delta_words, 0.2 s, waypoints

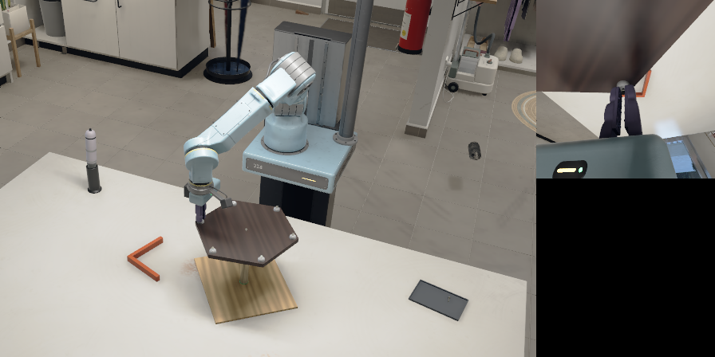R -126 1047 1364, -1 100 -5, -41 -5 -91, 6. Base. Camera 1266, 3 56 83, 100 -6 0

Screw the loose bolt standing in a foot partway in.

R left 1 down 2 cw 27 close 6
